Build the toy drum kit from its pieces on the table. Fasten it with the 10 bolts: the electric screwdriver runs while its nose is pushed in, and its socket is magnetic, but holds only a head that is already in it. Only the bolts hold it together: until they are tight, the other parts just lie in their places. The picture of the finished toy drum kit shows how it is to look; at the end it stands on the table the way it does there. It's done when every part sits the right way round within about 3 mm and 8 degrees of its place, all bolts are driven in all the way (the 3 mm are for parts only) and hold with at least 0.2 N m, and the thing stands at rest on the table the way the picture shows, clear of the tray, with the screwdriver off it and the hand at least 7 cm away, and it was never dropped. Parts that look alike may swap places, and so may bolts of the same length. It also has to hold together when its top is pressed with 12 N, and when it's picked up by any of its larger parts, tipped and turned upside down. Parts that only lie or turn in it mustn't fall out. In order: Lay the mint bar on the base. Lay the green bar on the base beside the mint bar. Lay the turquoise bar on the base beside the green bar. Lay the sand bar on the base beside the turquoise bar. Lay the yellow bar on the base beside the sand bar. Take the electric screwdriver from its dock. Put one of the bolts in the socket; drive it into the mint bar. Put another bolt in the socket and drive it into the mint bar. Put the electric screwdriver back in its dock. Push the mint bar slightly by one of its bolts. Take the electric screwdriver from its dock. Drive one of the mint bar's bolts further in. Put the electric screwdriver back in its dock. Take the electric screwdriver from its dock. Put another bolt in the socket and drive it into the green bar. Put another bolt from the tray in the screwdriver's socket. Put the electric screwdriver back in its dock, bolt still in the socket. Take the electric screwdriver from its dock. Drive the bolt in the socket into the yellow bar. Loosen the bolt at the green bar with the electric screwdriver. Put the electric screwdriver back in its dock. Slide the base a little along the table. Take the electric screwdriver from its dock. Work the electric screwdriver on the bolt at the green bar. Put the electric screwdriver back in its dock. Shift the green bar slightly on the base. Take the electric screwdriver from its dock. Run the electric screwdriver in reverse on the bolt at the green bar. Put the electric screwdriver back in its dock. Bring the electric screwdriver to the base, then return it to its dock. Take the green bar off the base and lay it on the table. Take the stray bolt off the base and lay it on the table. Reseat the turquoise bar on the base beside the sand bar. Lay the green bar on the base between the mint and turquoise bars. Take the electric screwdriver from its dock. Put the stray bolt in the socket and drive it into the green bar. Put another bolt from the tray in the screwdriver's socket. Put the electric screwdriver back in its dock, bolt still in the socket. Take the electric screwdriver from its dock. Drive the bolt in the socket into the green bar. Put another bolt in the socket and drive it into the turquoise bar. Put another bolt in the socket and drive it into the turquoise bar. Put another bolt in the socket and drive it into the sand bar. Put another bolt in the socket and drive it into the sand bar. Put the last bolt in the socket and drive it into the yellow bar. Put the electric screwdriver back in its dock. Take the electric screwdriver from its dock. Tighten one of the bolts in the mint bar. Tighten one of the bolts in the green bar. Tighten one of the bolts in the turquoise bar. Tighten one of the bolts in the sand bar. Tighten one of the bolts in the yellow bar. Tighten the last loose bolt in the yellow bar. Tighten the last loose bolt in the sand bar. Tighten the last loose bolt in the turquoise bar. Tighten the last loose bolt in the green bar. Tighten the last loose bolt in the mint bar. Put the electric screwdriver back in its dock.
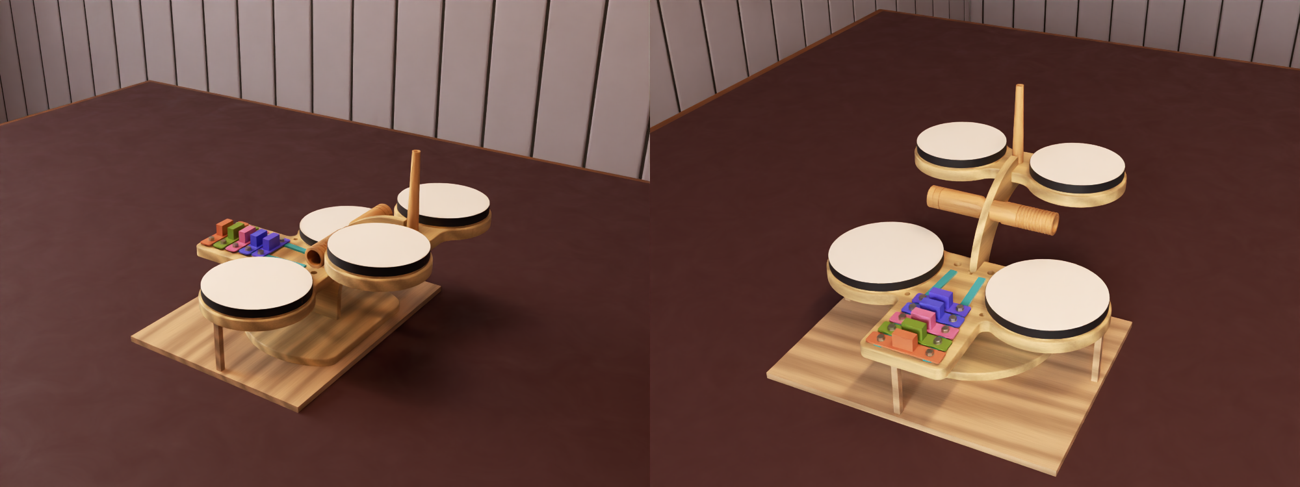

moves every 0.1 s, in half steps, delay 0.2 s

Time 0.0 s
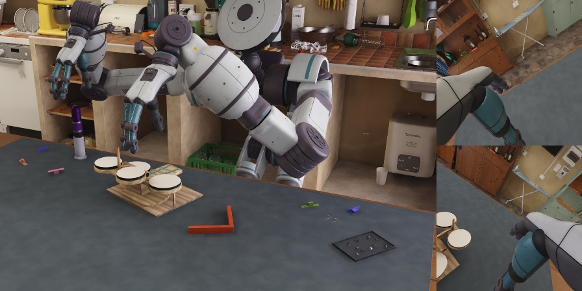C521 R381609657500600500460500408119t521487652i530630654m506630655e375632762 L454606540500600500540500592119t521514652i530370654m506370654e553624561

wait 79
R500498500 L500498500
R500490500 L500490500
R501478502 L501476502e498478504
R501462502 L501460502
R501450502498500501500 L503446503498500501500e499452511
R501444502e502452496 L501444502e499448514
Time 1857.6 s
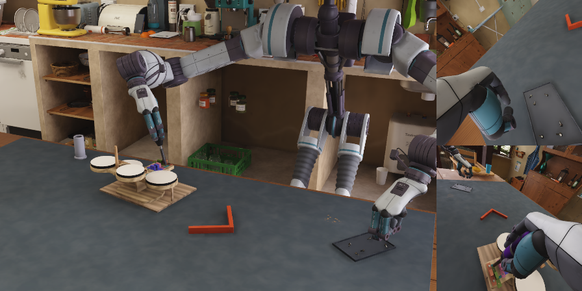C521 R447648658523597503518499402025t522536653i533581654m509582653e450627787 L609678541500600500578500562000t524456634i527428636m509446593e719626626

hold
hold
hold
hold
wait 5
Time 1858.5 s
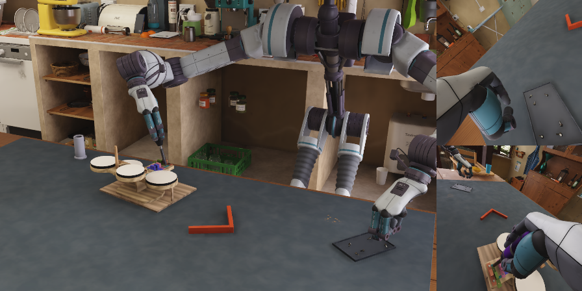C521 R447648658523597503518499402025t522536653i533581654m509582653e450627787 L609678541500600500578500563000t524456634i527428636m509446593e719626626

hold
hold
hold
hold
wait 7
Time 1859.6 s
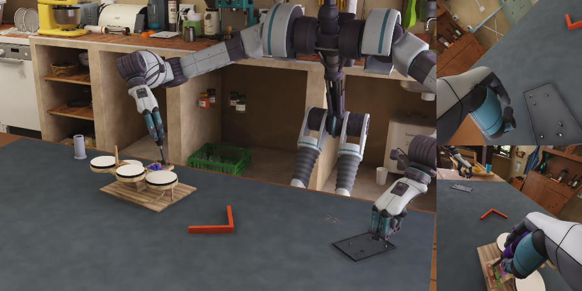C521 R447648658523597503518499402025t522536653i533581654m509582653e450627787 L609678541500600500578500562000t524456634i527428636m509446593e719626626

hold
hold
hold
hold
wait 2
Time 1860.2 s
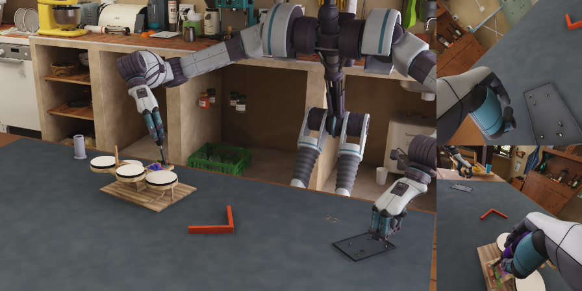C521 R447648658523597503518499402025t522536653i533581654m509582653e450627787 L609678541500600500578500562000t524456634i527428636m509446593e719626626

hold
hold
hold
hold
hold
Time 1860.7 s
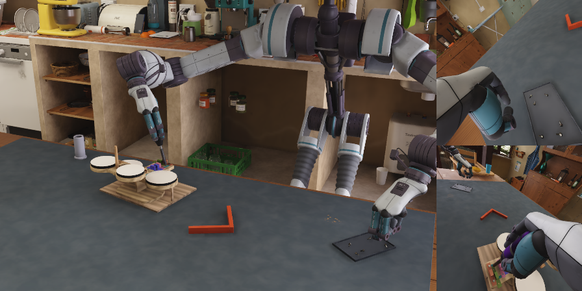C521 R447648658523597503518499402025t522536653i533581654m509582653e450627787 L609678541500600500578500562000t524456634i527428636m509446593e719626626

hold
hold
hold
hold
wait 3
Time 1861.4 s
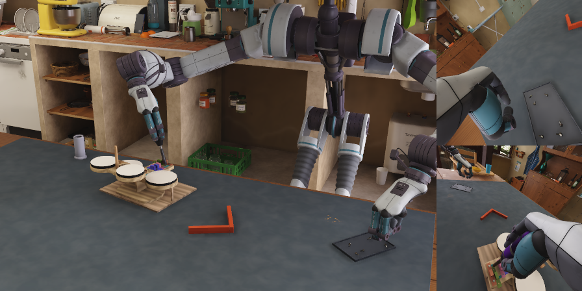C521 R447648658523597503518499402025t522536653i533581654m509582653e450627787 L609678541500600500578500562000t524456634i527428636m509446593e719626626

Ri499489497
R500498500
R499496498
R501494497
R501494494
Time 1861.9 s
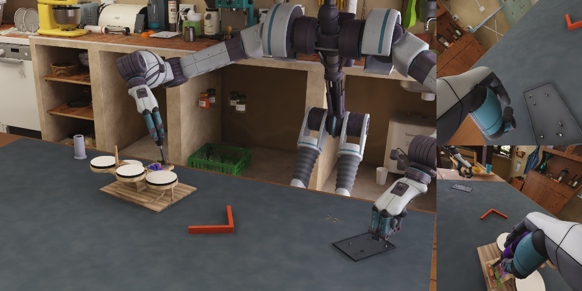C521 R447648658523597503518499402025t522536653i533580654m509582653e450627787 L609678541500600500578500562000t524456634i527428636m509446593e719626626

hold
hold
R500498500
hold
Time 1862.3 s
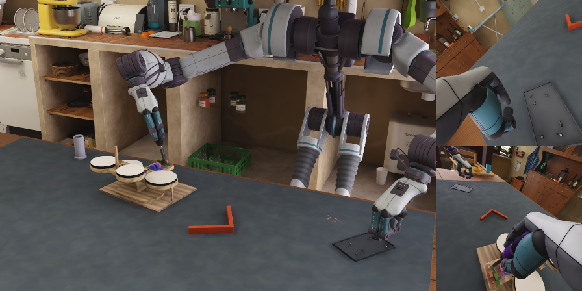C521 R447648657523597503518499402025t522536653i533580654m509582653e450627786 L609678541500600500578500562000t524456634i527428636m509446593e719626626

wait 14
R501500502
hold
R501502502
hold
R500502500
hold
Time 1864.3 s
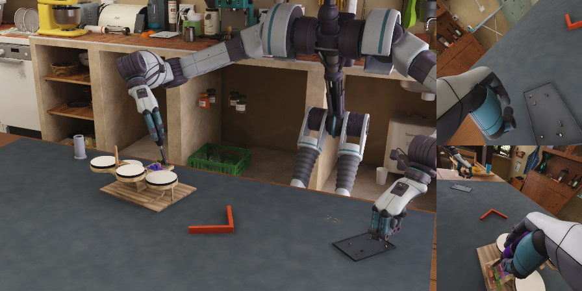C521 R447648657523597503518499402025t522536653i533580654m509582653e450627786 L609678541500600500578500562000t524456634i527428636m509446593e719626626

hold
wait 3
Rt502526492
hold
hold
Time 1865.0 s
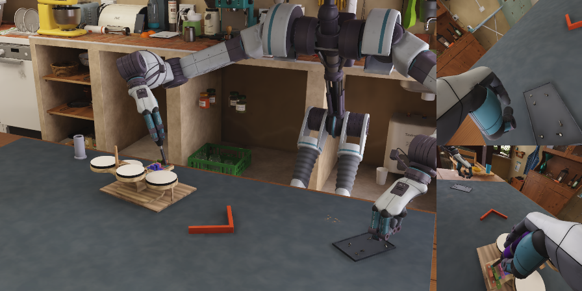C521 R447648657523597503518499402025t522536653i533580654m509582653e450627786 L609678541500600500578500562000t524456634i527428636m509446593e719626626

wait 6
Rt502526491
hold
hold
hold
hold
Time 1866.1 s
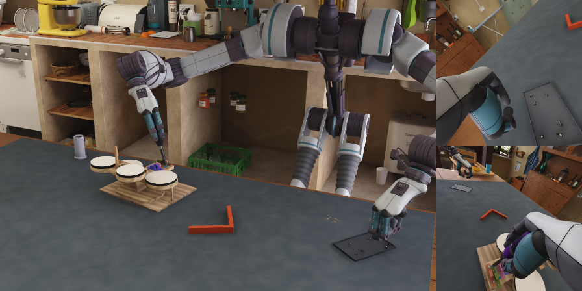C521 R447648657523597503518499402025t522536653i533580654m509582653e450627786 L609678541500600500578500562000t524456634i527428636m509446593e719626626

hold
hold
hold
hold
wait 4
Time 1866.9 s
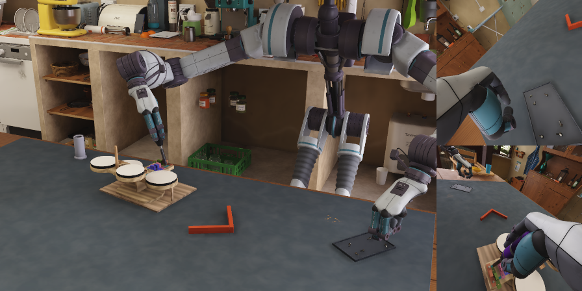C521 R447648657523597503518499402025t522536653i533580654m509582653e450627786 L609678541500600500578500562000t524456634i527428636m509446593e719626626

hold
hold
hold
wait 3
R500500500
